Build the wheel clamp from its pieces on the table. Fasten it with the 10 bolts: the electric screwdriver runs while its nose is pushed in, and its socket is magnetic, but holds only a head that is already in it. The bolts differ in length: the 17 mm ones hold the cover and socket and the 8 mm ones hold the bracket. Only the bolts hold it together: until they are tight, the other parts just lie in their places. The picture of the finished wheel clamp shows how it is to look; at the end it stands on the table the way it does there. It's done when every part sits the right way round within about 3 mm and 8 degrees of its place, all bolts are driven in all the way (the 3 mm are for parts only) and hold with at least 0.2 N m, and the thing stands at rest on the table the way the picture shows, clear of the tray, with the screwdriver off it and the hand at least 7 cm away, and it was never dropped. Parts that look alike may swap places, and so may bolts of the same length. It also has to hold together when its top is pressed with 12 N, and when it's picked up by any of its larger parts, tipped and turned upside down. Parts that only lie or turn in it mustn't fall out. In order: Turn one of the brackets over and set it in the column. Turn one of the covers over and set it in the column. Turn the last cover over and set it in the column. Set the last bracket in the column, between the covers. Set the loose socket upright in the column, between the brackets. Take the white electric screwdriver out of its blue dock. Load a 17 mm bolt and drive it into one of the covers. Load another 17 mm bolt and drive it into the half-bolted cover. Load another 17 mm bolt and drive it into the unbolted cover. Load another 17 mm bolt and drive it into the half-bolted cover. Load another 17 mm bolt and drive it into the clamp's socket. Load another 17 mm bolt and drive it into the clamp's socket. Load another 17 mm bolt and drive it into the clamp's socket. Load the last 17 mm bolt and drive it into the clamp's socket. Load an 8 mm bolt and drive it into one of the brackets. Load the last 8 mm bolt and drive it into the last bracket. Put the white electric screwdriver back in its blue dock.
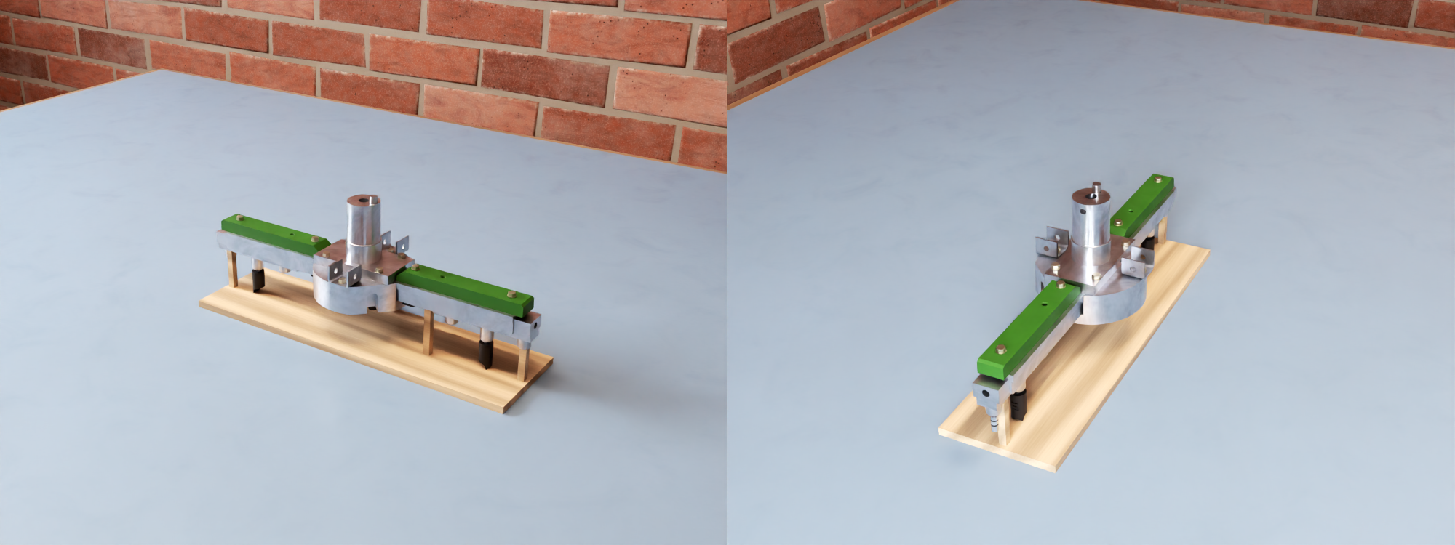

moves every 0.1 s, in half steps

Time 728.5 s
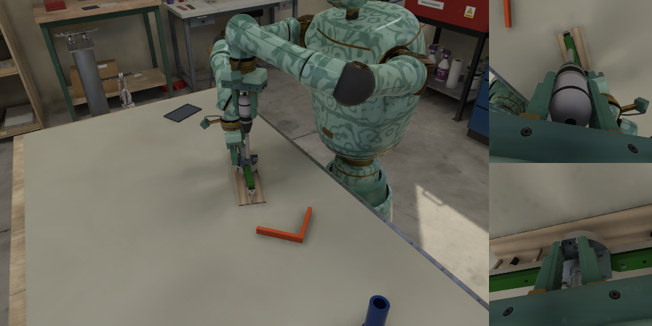C535 R485682505499600497487503599019e480604576 L496622476501600500408501539036e554586438

hold
hold
hold
hold
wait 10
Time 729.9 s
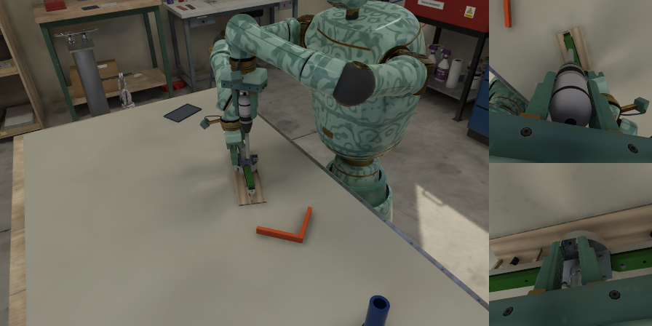C535 R485682505499600497487503599019e480604576 L496622476501600500408501539036e554586438

hold
hold
hold
hold
hold
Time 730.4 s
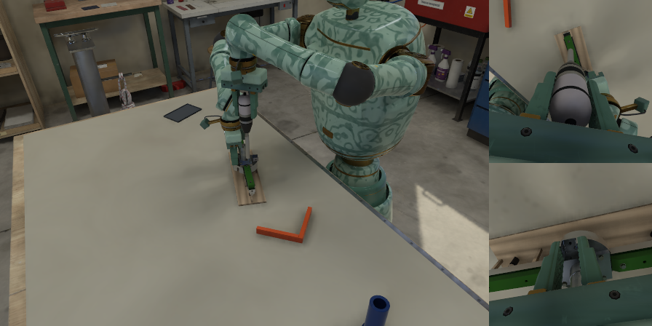C535 R485682505499600497487503599019e480604576 L496622476501600500408501539036e554586438

hold
hold
hold
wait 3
R500500500500500500515
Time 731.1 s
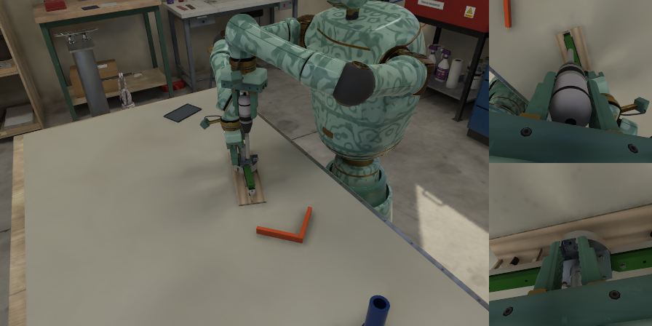C535 R485682505499600497487503599019e480604576 L496622476501600500408501539036e554586438

R500500500500500500508
hold
hold
R504492502 L500494504
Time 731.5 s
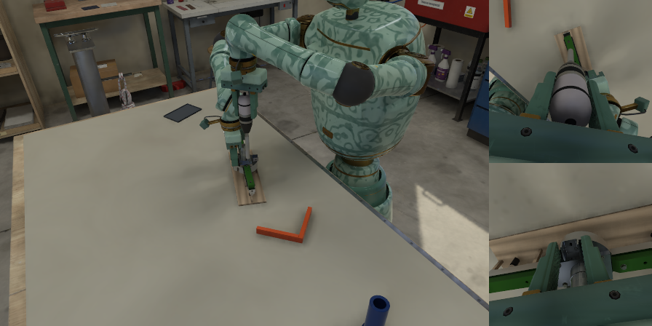C535 R485682504499600497487503599027e480605576 L496622476501600500408501539036e554586438

R504472502 L496484514500496500500
R500454508e498464512 L489480530500492500500
R493446530 L478496555500486500500
R488454556 L470516577500482500500
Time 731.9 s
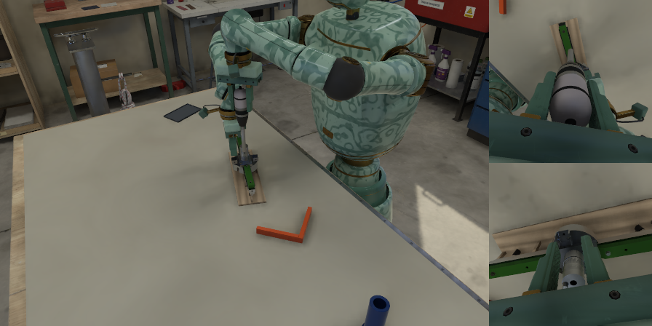C535 R484673509499600497487503599027e479598579 L492621485502600501405501532036e550584443

R482474582 L464526587500478500500
R479492597 L464528585500478502500
R479498603 L468532575500482502500
R479498603 L474536559502486500500
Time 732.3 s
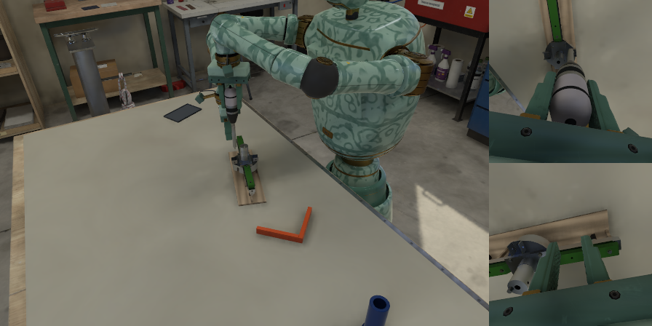C535 R479671529499600496487504599027e476595599 L485629502501600501402501517036e540589456

R477498601 L485542538502490500500
R479498591 L494544516
R488500570 L500540504
R493500546 L502530500
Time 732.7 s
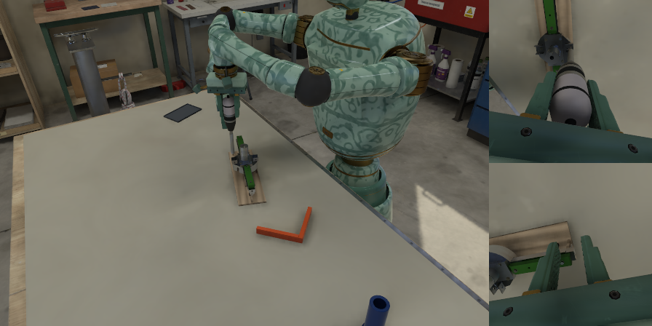C535 R476670547499600496487504599027e479594618 L483638505501600502401501514036e537596459

R495500522 L502514500
hold
hold
R502500500500500500500
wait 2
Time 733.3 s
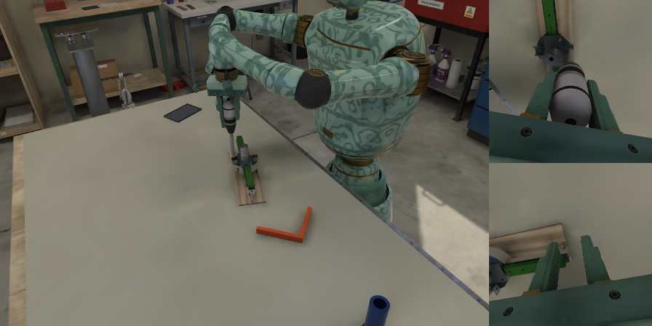C535 R475671548499600496487503599027e479595620 L483639505501600502401501515036e537597459

hold
hold
hold
hold
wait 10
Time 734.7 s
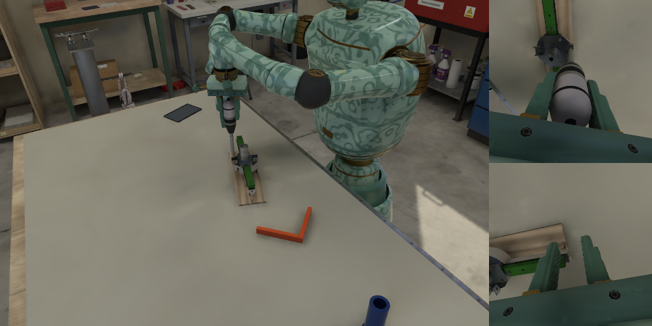C535 R475671548499600496487503599027e479595620 L483639505501600502401501514036e537597459

hold
hold
hold
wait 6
L502498500
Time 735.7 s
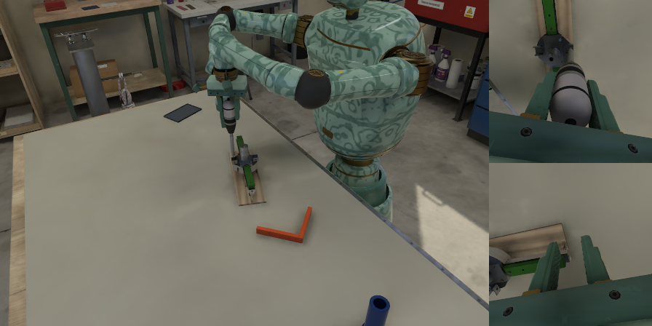C535 R475671548499600496487503599027e479595620 L483639505501600502401501515036e537597459

L502506500
L502514500
L502516500
L500514500
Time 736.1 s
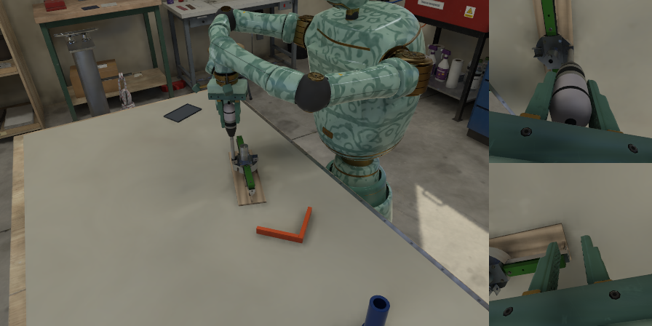C535 R475671548499600496487503599027e479595620 L483643505501600502401501514036e537599458

hold
hold
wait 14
L502498500
hold
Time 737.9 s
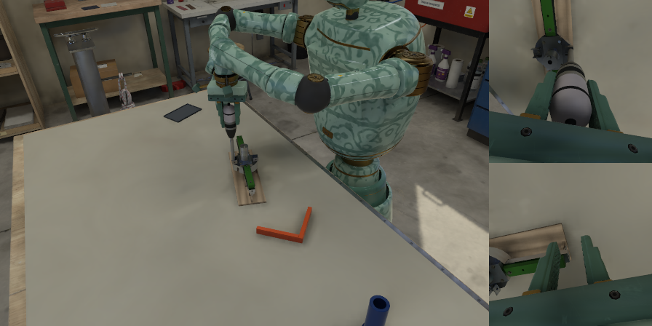C535 R475671548499600496487503599027e479595620 L483644505501600502401501515036e537600458

L502502500
L502504500
L502502500
hold
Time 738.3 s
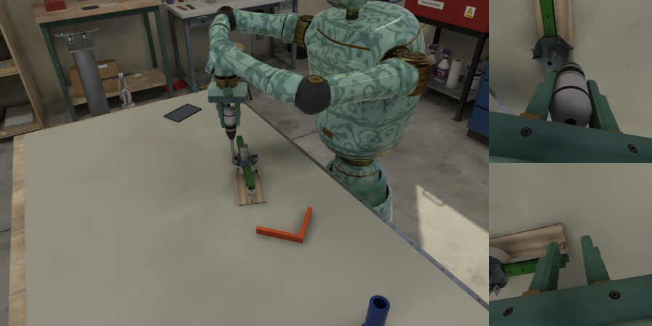C535 R475671548499600496487503599027e479595620 L483645505501600502401501514036e537601458

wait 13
L500500502
L500504502
hold
L502500500
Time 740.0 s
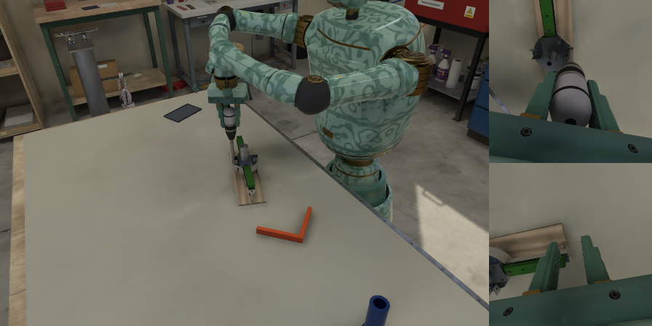C535 R475671548499600496487503599027e479595620 L483645505501600501401501514036e537601458

hold
hold
hold
hold
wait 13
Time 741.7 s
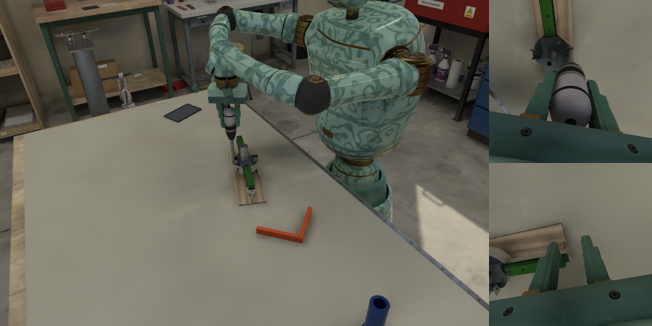C535 R475671548499600496487503599027e479595620 L483645505501600501401501514036e537601458

hold
hold
hold
hold
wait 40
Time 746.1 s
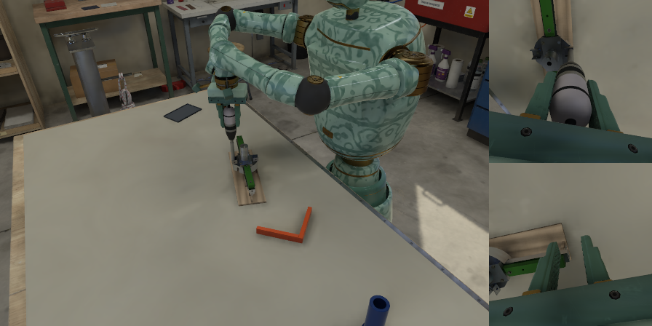C535 R475671548499600496487503599027e479595620 L483645505501600501401501514036e537601458

hold
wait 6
L502498500
hold
L500498500
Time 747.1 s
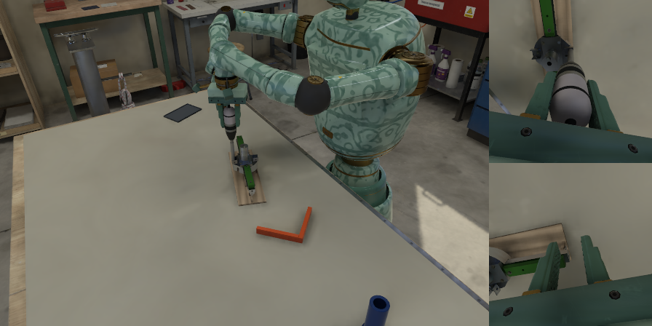C535 R475671548499600496487503599027e479595620 L483645505501600502401501515036e537601458

hold
L500498500
L502498498
hold
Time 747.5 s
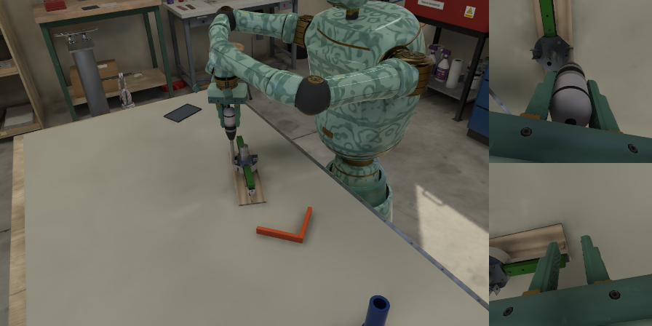C535 R475671548499600496487503599027e479595620 L483645505501600502401501515036e537601458

hold
L504498500
L504498502
hold
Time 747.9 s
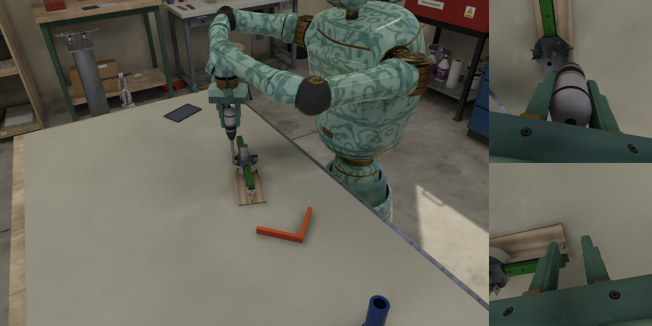C535 R475671548499600496487503599027e479595620 L483645505501600502401501514036e537601458

L502498504
hold
hold
L500498502
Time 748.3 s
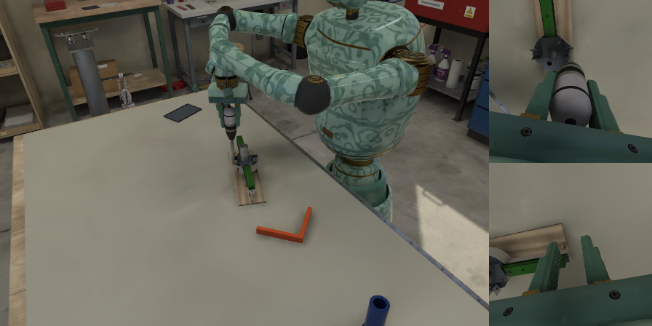C535 R475671548499600496487503599027e479595620 L483645506501600501401501514036e537601458

L498498502
L498498500
hold
L500498498
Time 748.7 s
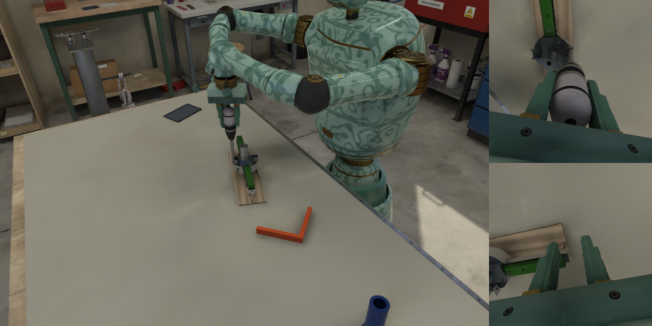C535 R475671548499600496487503599027e479595620 L483645505502600501401502514036e537601459

hold
L500498498
L502498498
L502498500
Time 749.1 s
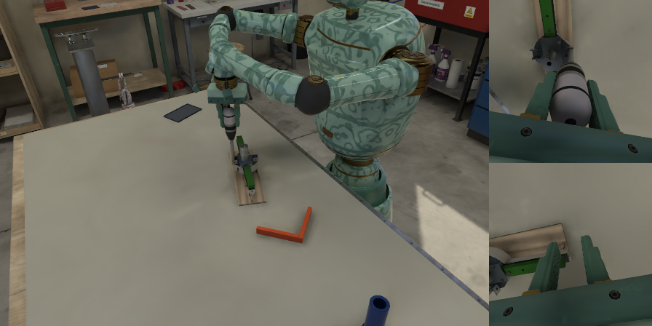C535 R475671548499600496487503599027e479595620 L483645505502600502401501515036e537601458

L502498502
hold
hold
hold
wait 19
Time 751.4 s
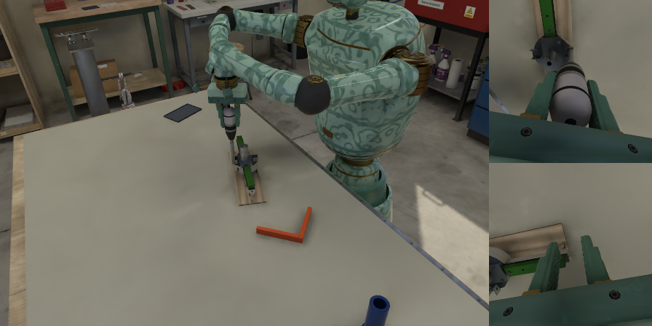C535 R475671548499600496487503599027e479595620 L483645505501600501401501514036e537601458

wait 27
L502500500
L502502500
L502506500
L500510500
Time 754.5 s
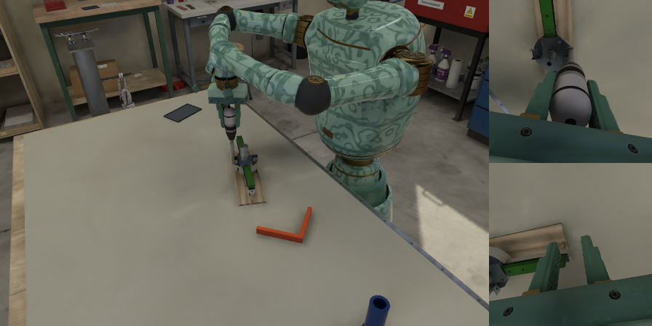C535 R475671548499600496487503599027e479595620 L483646505501600501401501515036e537601458

L500512500
hold
hold
hold
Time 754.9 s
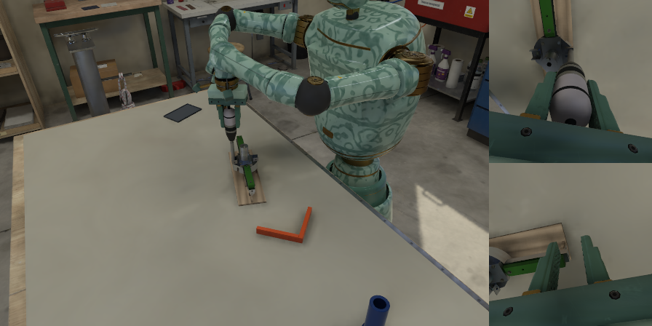C535 R475671548499600496487503599027e479595620 L483646505501600501401501514036e537602458

hold
hold
L502508500
hold
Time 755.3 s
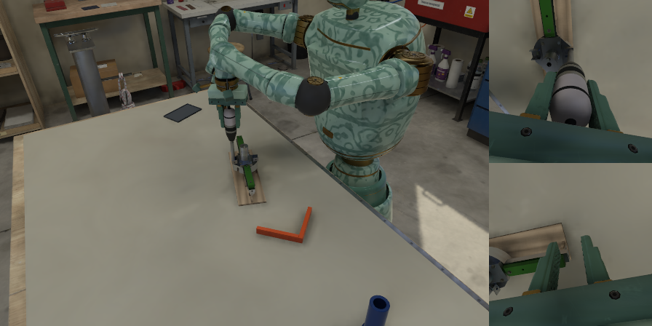C535 R475671548499600496487503599027e479595620 L483646505501600501401501514036e537602458

hold
L500508500
hold
hold
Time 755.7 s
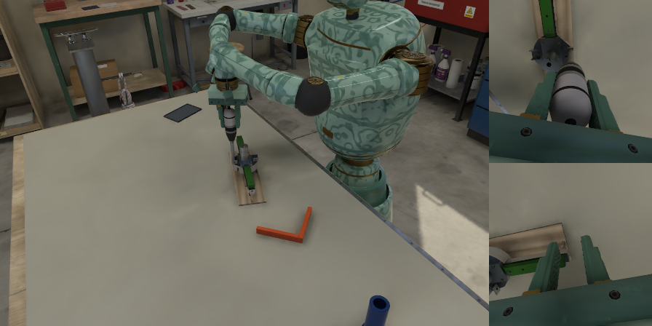C535 R475671548499600496487503599027e479595620 L483646505501600501401501514036e537602458

hold
hold
hold
hold
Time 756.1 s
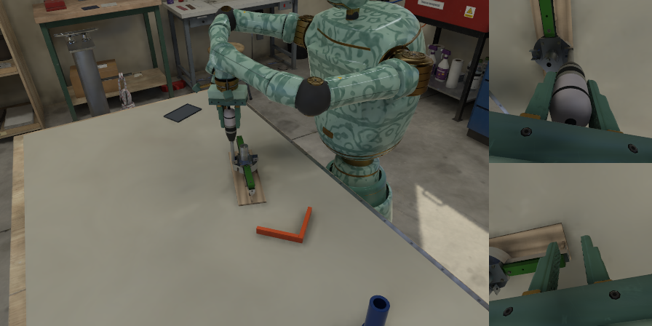C535 R475671548499600496487503599027e479595620 L483647505501600501401501514036e537602458

hold
hold
L500508500
hold
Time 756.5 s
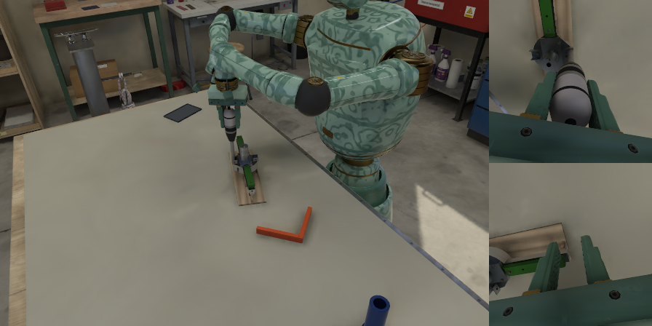C535 R475671548499600496487503599027e479595620 L483647505501600501401501514036e537602458

hold
hold
hold
hold
